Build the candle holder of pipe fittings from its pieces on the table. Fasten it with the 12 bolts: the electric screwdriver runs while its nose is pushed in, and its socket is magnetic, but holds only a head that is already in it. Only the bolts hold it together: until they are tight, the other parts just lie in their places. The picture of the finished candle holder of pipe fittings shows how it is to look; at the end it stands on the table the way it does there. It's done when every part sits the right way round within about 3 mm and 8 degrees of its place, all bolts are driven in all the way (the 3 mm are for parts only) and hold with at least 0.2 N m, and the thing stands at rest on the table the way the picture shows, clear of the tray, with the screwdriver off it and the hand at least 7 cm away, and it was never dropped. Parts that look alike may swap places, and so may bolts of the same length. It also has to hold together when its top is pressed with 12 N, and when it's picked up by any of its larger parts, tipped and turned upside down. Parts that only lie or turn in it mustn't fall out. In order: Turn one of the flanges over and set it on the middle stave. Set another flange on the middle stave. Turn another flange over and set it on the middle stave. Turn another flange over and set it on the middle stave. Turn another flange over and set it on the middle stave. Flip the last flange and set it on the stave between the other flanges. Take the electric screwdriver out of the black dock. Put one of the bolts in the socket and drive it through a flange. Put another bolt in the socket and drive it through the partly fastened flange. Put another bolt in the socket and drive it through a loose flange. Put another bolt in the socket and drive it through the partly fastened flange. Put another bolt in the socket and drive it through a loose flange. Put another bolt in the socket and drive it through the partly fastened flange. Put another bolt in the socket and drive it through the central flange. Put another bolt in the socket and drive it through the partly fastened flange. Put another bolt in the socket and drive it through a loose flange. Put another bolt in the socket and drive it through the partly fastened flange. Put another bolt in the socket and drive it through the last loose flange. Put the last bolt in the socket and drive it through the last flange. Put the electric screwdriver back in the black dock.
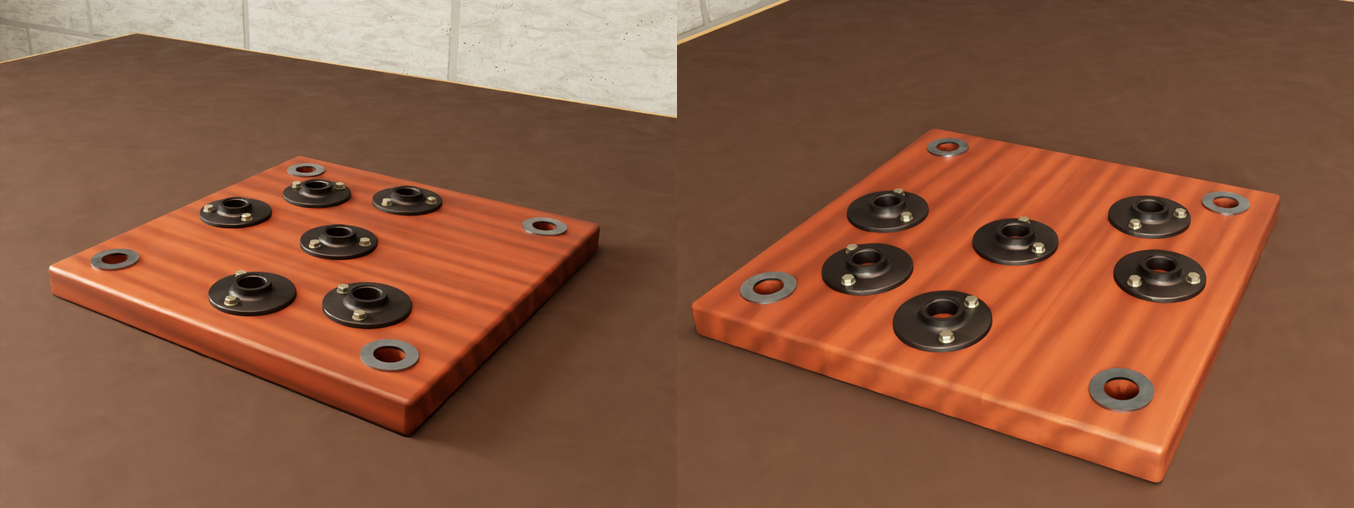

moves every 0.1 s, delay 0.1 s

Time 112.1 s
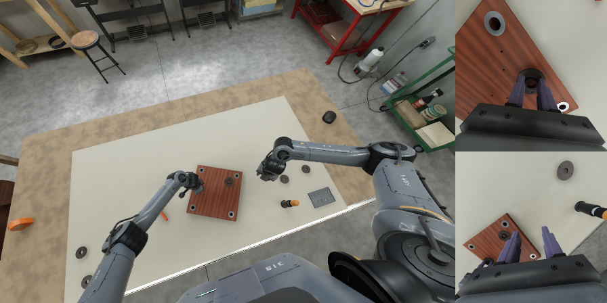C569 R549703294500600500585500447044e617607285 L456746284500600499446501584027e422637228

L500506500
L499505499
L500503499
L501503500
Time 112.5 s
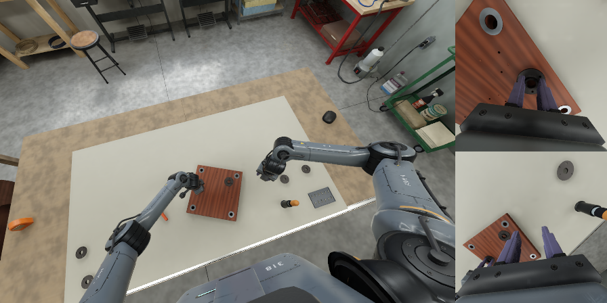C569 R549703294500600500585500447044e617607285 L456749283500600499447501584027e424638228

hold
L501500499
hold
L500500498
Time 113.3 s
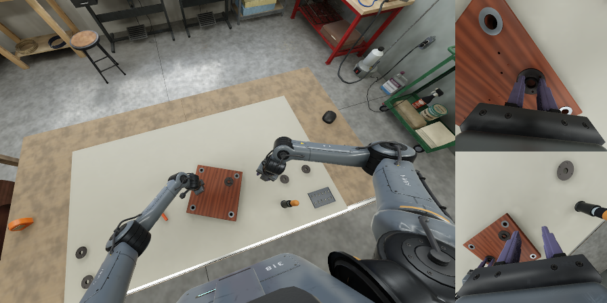C569 R549703294500600500585500447044e617607285 L456749283500600499446500584027e424638228

L501500500
hold
L501500499
L500500498
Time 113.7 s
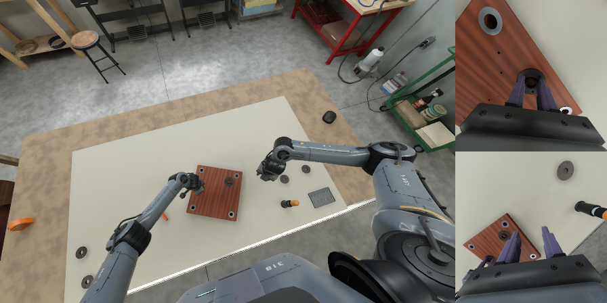C569 R549703294500600500585500447044e617607285 L456750283499600499446500584027e425638228

L500500499
L499501500
L500502500
L501502500
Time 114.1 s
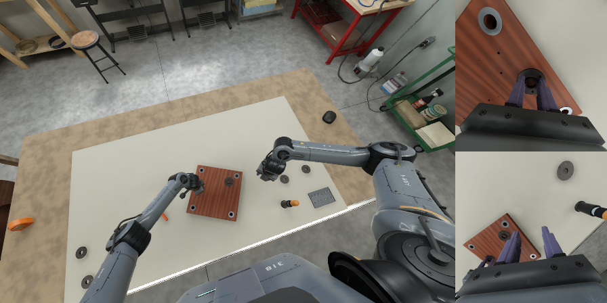C569 R549703294500600500585500447044e617607285 L456750283500600499446500584027e425638228

hold
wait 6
L501500500500500500517
hold
L500500500
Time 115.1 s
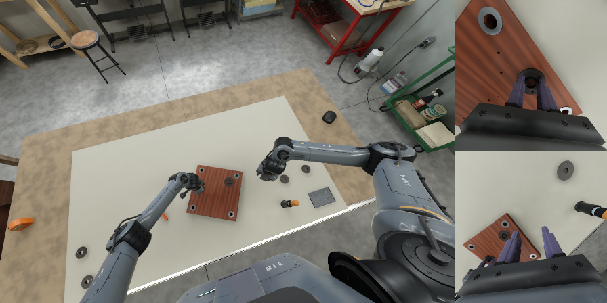C569 R549703294500600500585500447044e617607285 L456750283499600499446500584027e425638228

hold
hold
hold
hold
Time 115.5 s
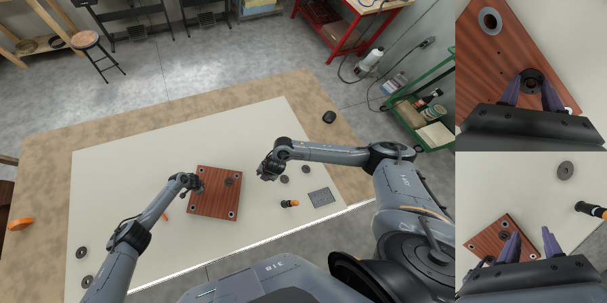C569 R549703294500600500585500447044e617607285 L456750283499600499446500584044e425638228

L500498500
L500497500
L500492500
L500486500
L500482500
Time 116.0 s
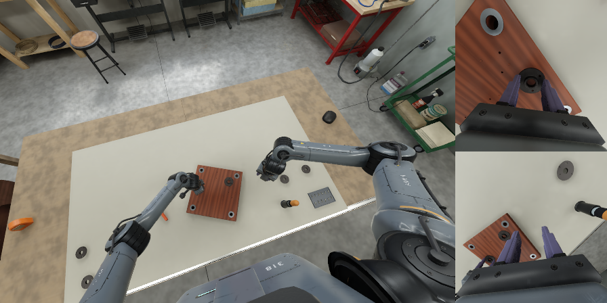C569 R549703294500600500585500447044e617607285 L456749283499600499446500584044e424638228

L500482500
L501485501
L500489501
L500494500
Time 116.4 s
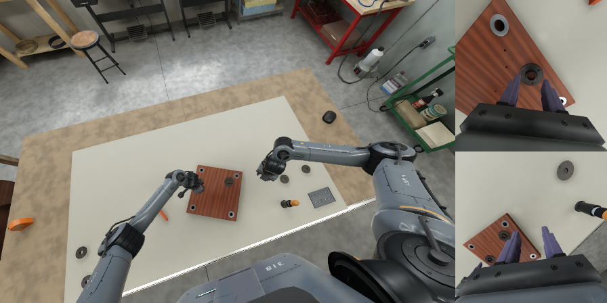C569 R549703294500600500585500447044e617607285 L456740283499600499446500584044e420637226

L500498500
hold
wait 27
L500500500500500500536
L498500498500501500500
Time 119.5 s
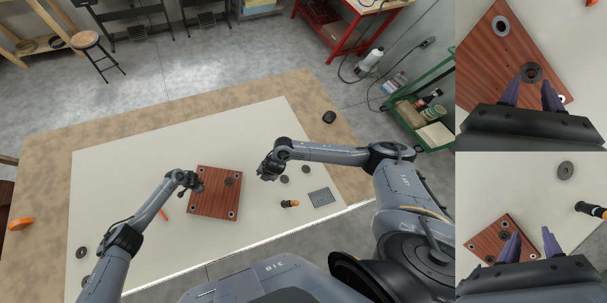C569 R549703294500600500585500447044e617607285 L456739284499600499446500584044e419637226

L494500494500502500500
L486500487500504500500
L477499481500506500500
L469500475500508500500
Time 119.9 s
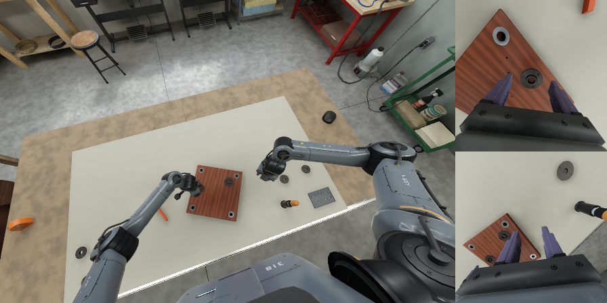C569 R549703294500600500585500447044e617607285 L453739281499600499449500586075e416637223

L464502470500509499500
L462502467500510499500
L462502468500510500500
L462502469500510500500
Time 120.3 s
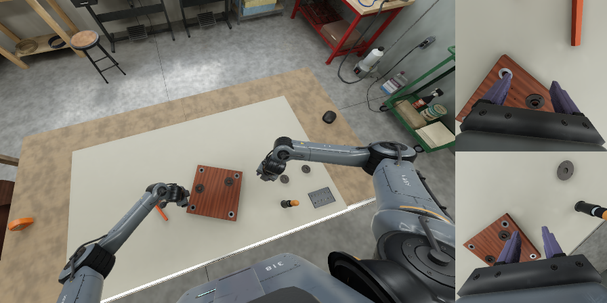C569 R549703294500600500585500447044e617607285 L438739268500600499461500592080e403633212

L461503468500510500500
L461502468500510500500
L463502467500510500500e476479478
L463501467500510500500
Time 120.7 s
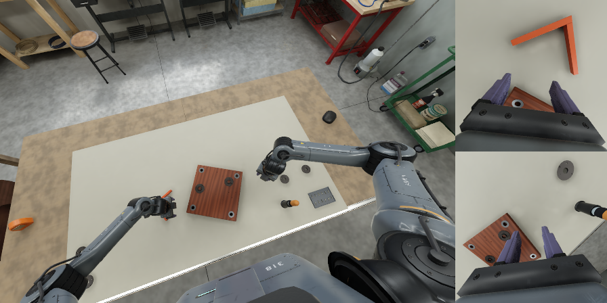C569 R549703294500600500585500447044e617607285 L421740254499600499476500597080e391626201

L462499467500511500500
L462500466500510499500
L462501467501510499500
L462502467500510500500
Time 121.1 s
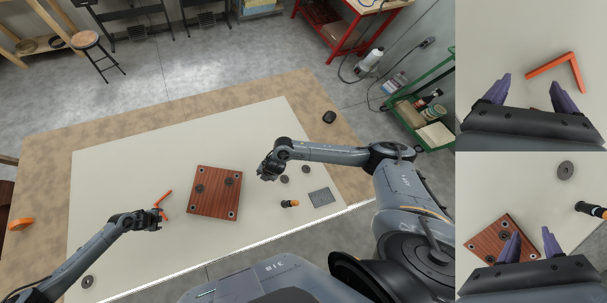C569 R549703294500600500585500447044e617607285 L405740239500600500492500600080e382616191

L462502468500510500500
L463502469500510500500
L463501467500510500500
L463500468501510500500
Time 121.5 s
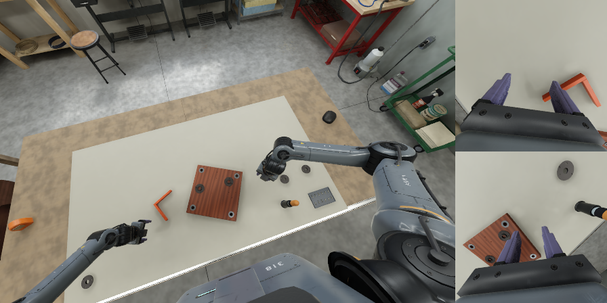C569 R549703294500600500585500447044e617607285 L386741223500600500510500599080e378609184

L462500467501510500500
L462501467500510500500
L461501467500510500500
L465500470500510500500
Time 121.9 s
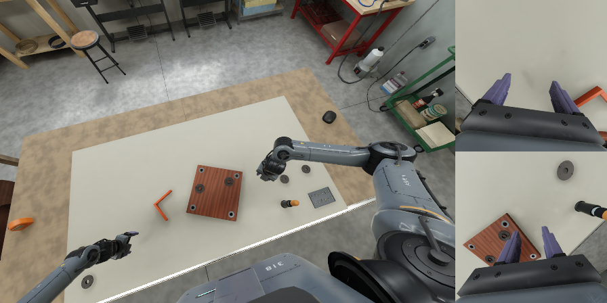C569 R549703294500600500585500447044e617607285 L371741210500600500524500597080e376603178

L469500473500508501500
L477501480500506500500
L485502487500504500500
L492501494
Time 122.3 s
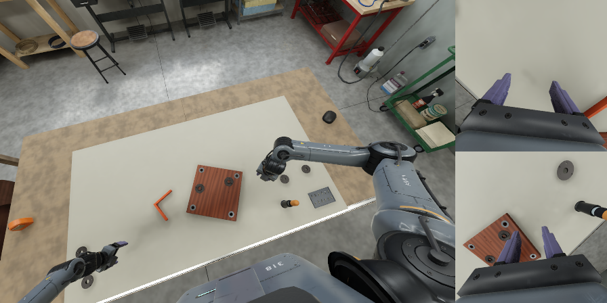C569 R549703294500600500585500447044e617607285 L357741198500600500537500593080e375601176

L498500497500501500500
hold
L500500500
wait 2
B499502500
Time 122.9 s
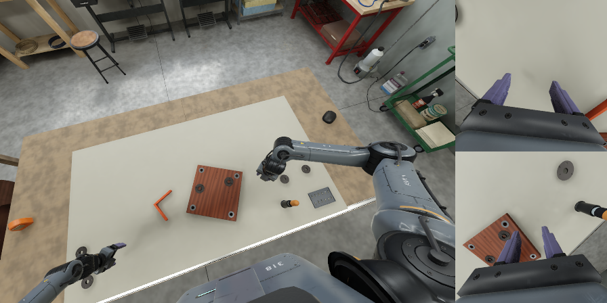C569 R549703294500600500585500447044e617607285 L355741196500600500538500593080e375602175

B496510500
B491522500
B486534500
B482544500
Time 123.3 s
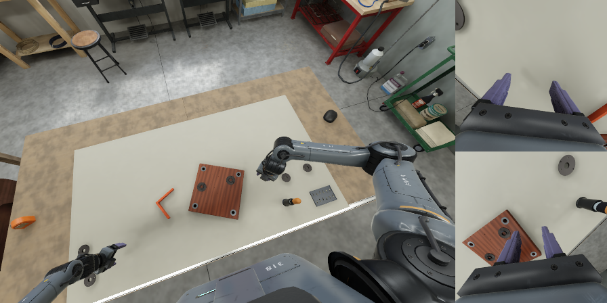C568 R548701300500600500585500447044e616605291 L355740203500600500538500593080e374600182

B479551499
B477555499
B477556500
B478553500
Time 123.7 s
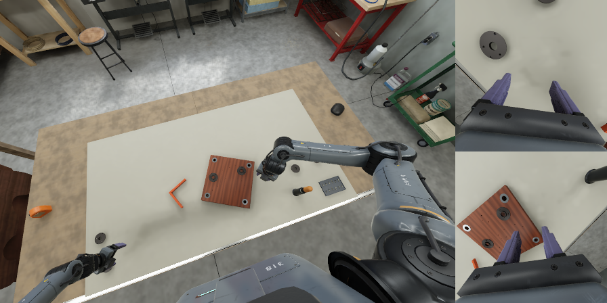C569 R547701295500600500585500447044e618605289 L354740198500600500538500593080e376600179

B480547499
B484539499
B488528500
B493516500
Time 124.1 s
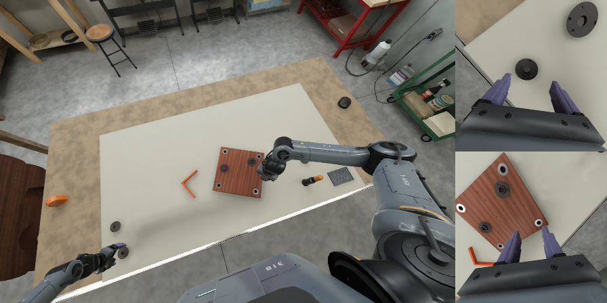C568 R544700293500600500584500446044e614605285 L350739198500600500539500592080e371599178

hold
hold
hold
hold
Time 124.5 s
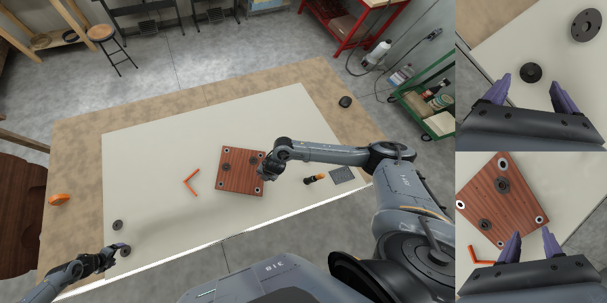C568 R548699293500600500584500446044e616603285 L354737197500600500538500592080e374598176

hold
hold
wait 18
L500501500
L500504500
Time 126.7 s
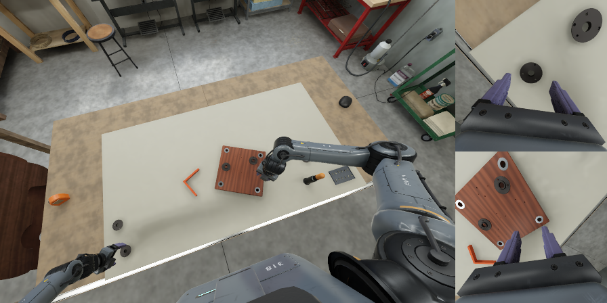C568 R548699293500600500584500446044e616603285 L354737197500600500538500592080e374598176

L501509501
L502515501
L501520500
L501521499
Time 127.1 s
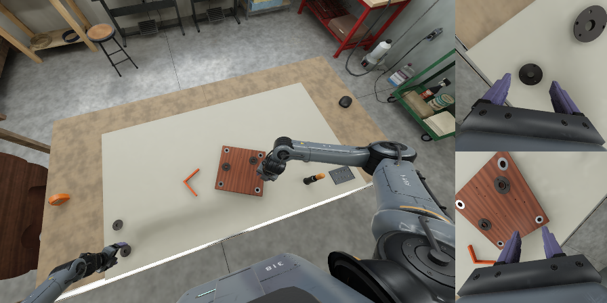C569 R548699293500600500584500446044e616603285 L354740197500600500538500592080e376602177

L501519499
L500515499
L500511499
L500506500
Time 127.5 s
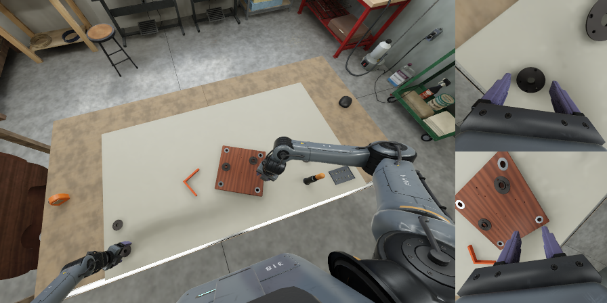C568 R548699293500600500584500446044e616603285 L355750197500600500538500592080e380610181

L500503500
hold
hold
L499500500500500500496
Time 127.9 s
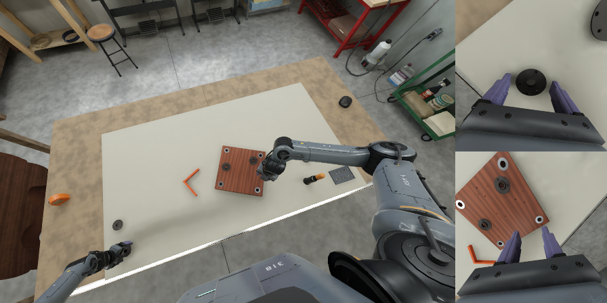C568 R548699293500600500584500446044e616603285 L355752197500600500538500592080e381612181

hold
hold
hold
hold
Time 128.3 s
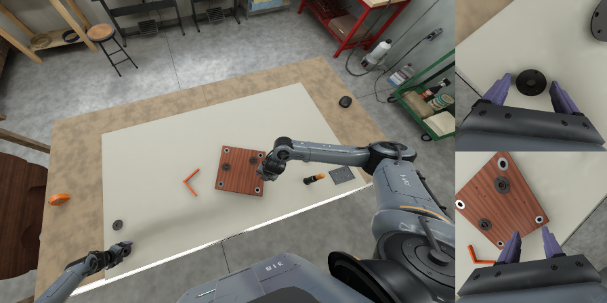C568 R548699293500600500584500446044e616603285 L355752197500600500538500592080e381612182

L500500500500500500496
hold
L500500500500500500496
hold
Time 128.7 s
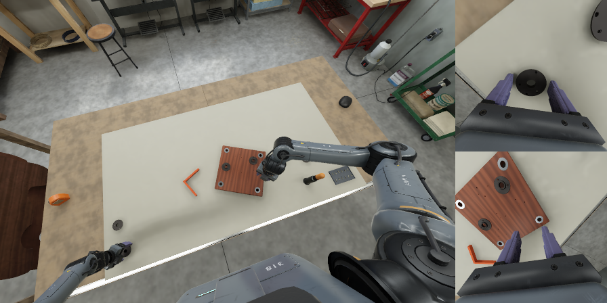C568 R548699293500600500584500446044e616603285 L355752197500600500538500592072e381612182

L500500500500500500496
hold
L500500500500500500496
hold
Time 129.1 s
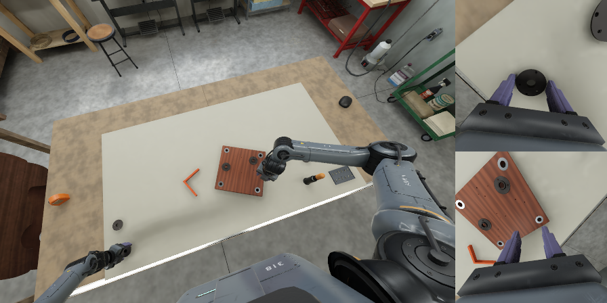C568 R548699293500600500584500446044e616603285 L355752197500600500538500592064e381612182

L500500500500500500496
hold
L500500500500500500496
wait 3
L500498500
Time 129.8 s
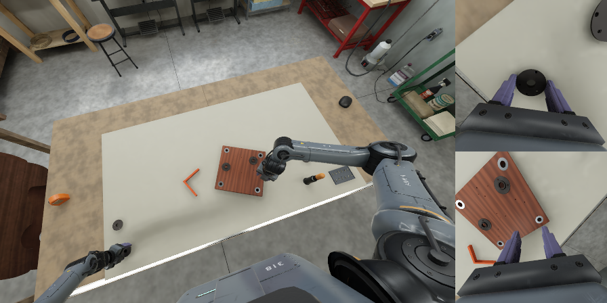C568 R548699293500600500584500446044e616603285 L355752197500600500538500592060e381612182

L500495500
L500489500
L501481500
L500476499
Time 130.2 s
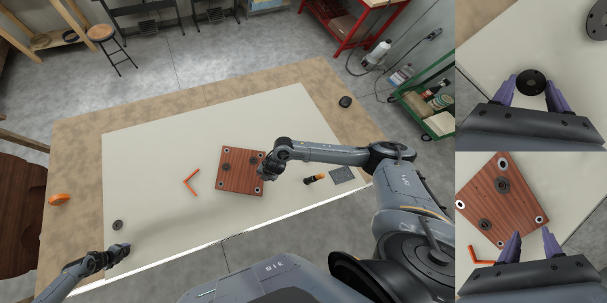C568 R548699293500600500584500446044e616603285 L355748197500600500538500592060e380610180

L499475499
L500480500
L501486501
L501493501
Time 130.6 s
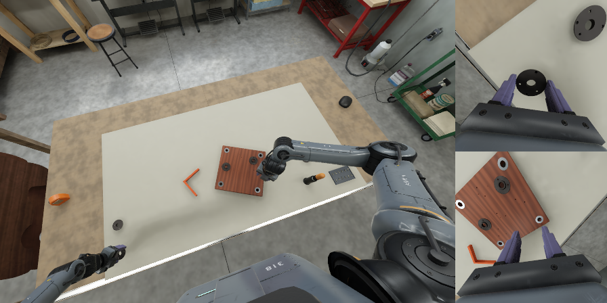C569 R548699293500600500584500446044e616603285 L355738196500600500538500592060e375599176

L500497500
hold
hold
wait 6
R498500500499499502496 L503499502
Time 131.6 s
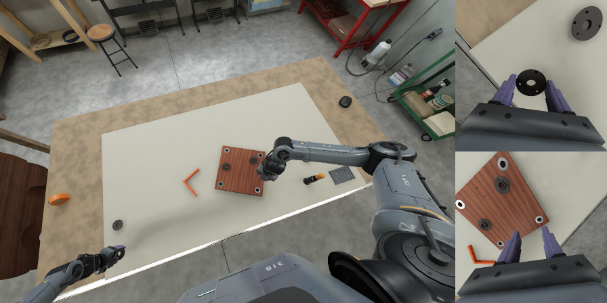C568 R548699293500600500584500446044e616603285 L355737196500600500538500592060e374597175

R495500500499498504500 L507498506501499498500
R492501500498497509500 L515495511502498495500
R485501499496495515500 L524492517502497492500
R480500499495493520496 L533490524503496489500
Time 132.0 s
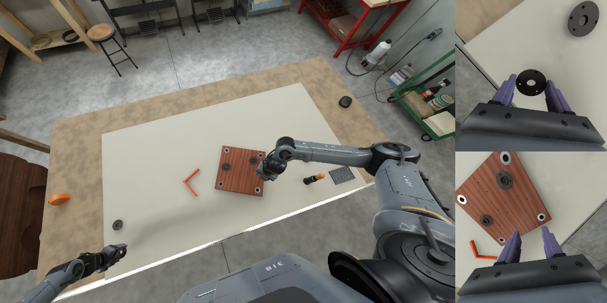C568 R545699293492600498586505449041e618602283 L358736199503600502537497593060e374597175

R475500500494491525500 L539488530504495487500
R473499500495490529500 L542486532503494486500
R473498500496490530500 L544485533503495485500
R473497501497491530500 L545485533503495485500
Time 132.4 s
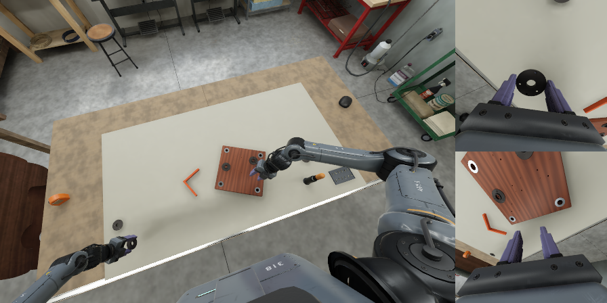C569 R537699293464593488586527457037e624601278 L372732209519598507529488595060e373595176

R473497501498492531500 L544486531503495485500
R474497500499493531500 L544486531503495485500
R474496500499494531500 L544486530502495485500
R474495502500495531500 L543485531502496485500
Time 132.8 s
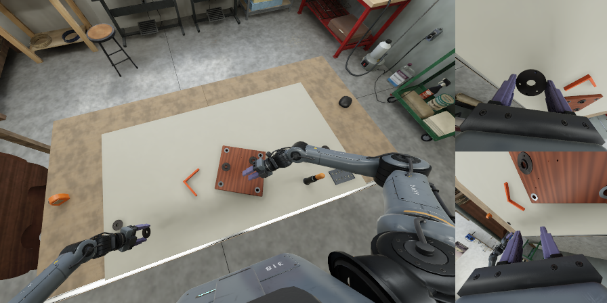C568 R523698293426563477567566467037e624606275 L395725225542590514516477596060e373597178

R475495502501496531500 L544485531502496485500
R476496501501497529500 L543485530501496485500e504510511
R476495499501498527500 L543485530501496485500
R475495497501499522500 L541484532501496485500
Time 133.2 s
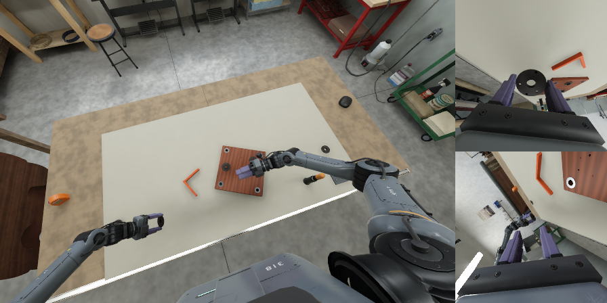C568 R512696294407524471533590471037e613617274 L415718239560578519504473596060e375601182

R474497495500499515500 L542485531501496485500
R475499494500500509500 L542485531501496485500
R477500494500500504500 L541484533500497484500
R483501494500500501500 L541484533500497484500
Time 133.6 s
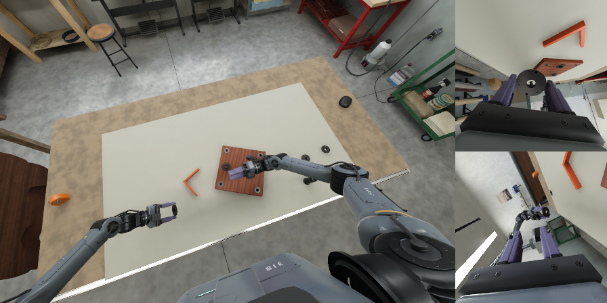C569 R501694292405501470510596472037e601626274 L433712253575562525492472596060e378608187

R488500497 L542486533500497485500
R493500497 L543486531500497485500
L541485531500498485500
L540484530500498484500
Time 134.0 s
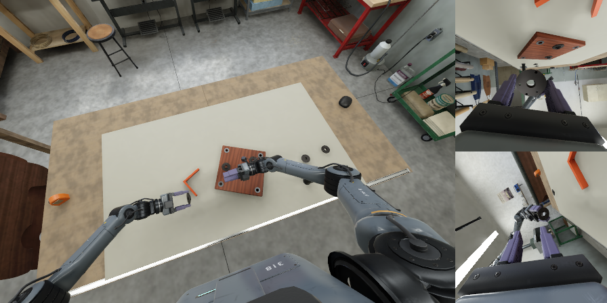C569 R495695290405500470509596472037e598628273 L452705267586542528481475595060e386618195

L540485530500498484500
L540487527501499485500
L539488524501499486500
L536490519502499487500
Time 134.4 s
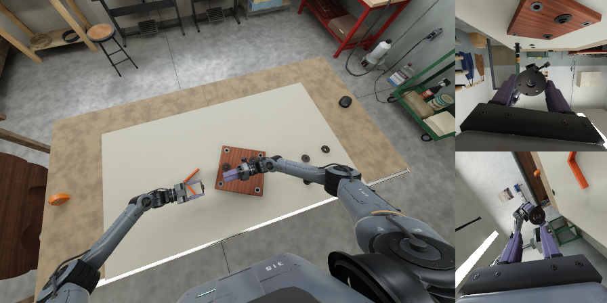C569 R495695290405500470509596472037e598628273 L470699280593521530474480595060e396627204

L530493512502500489500
L523496507502500491500
L514497505502500494500
L508499502501500497500
